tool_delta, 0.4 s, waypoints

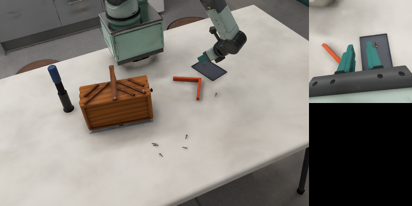R 163 828 1111, -45 70 55, 76 -1 65, 28. Camera 920, -5 70 71, 100 8 0

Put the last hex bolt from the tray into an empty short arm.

R490547546501519500500
